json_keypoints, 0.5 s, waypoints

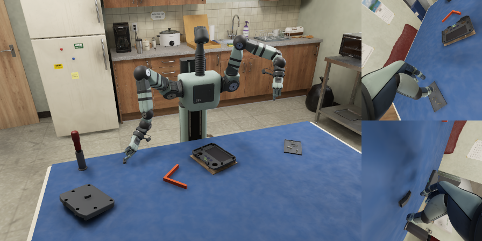R 387 -551 802, -8 -77 -63, 100 -7 -4, 37, tips 12 5 105, 13 73 105, 5 36 62, -8 34 55. L 411 330 1038, -1 0 -100, -87 49 1, 13, tips 13 -21 104, 13 -58 105, 6 -37 62, -8 -34 55. Base. Camera 1662 -554 1615, -87 22 -44, 26 96 -3
{"right": {"points": [396.5, -457.9, 877.1, 358.3, -548.8, 803.0, 415.0, -552.9, 800.6], "thumb": [12.4, 5.2, 104.6], "index": [12.9, 73.2, 105.5], "middle": [5.4, 36.2, 62.4], "ring": [-8.2, 34.2, 55.3]}, "left": {"points": [412.6, 330.3, 1158.3, 396.7, 338.6, 1038.5, 425.8, 322.2, 1038.2], "thumb": [12.5, -21.0, 104.5], "index": [12.7, -57.6, 105.3], "middle": [5.6, -36.5, 61.9], "ring": [-8.2, -33.6, 55.1]}, "base": [0.0, 0.0, 0.000]}

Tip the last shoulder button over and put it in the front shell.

{"right": {"points": [396.1, -459.8, 842.8, 358.2, -550.6, 768.5, 415.1, -554.8, 766.5], "thumb": [12.5, 5.0, 104.6], "index": [13.0, 73.4, 105.5], "middle": [5.4, 36.2, 62.5], "ring": [-8.2, 34.2, 55.4]}, "left": {"points": [412.6, 330.5, 1158.3, 396.6, 338.8, 1038.5, 425.8, 322.3, 1038.2], "thumb": [12.7, -21.4, 104.8], "index": [12.2, -57.8, 105.7], "middle": [5.6, -36.5, 62.0], "ring": [-8.2, -33.6, 55.2]}}
